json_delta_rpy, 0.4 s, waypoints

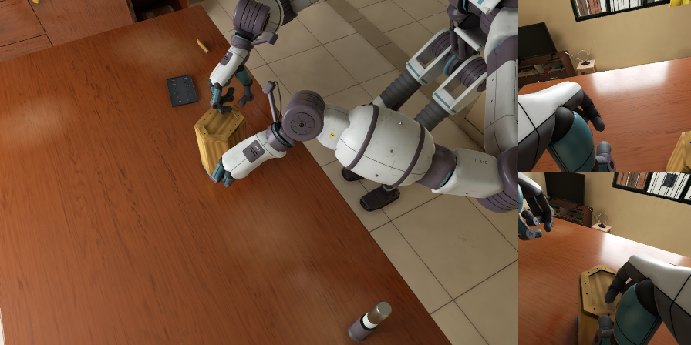R 766 54 206, -6 35 -93, 99 15 0, 12, tips 24 35 134, 26 80 135, 9 54 93. L 852 278 244, 10 -34 -94, -95 -31 1, 9, tips 24 -37 133, 26 -80 135, 9 -54 92. Base. Camera 994 772 1008, -21 -51 -83, -92 38 1

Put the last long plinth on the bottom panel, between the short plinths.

{"right": {"position": {"x": -32.5, "y": -153.5, "z": 6.3}, "rotation": {"roll": 0.0, "pitch": -0.4, "yaw": 1.1}, "grip": 0.09, "thumb": {"thumb_x": 0.1, "thumb_y": 0.0, "thumb_z": 0.1}, "index": {"index_x": 0.0, "index_y": 0.1, "index_z": 0.0}, "middle": {"middle_x": 0.0, "middle_y": 0.0, "middle_z": 0.1}}, "left": {"position": {"x": -0.2, "y": -0.3, "z": 0.3}, "thumb": {"thumb_x": -0.1, "thumb_y": -0.1, "thumb_z": 0.0}, "index": {"index_x": -0.1, "index_y": 0.3, "index_z": -0.1}, "middle": {"middle_x": 0.0, "middle_y": -0.2, "middle_z": 0.0}}}
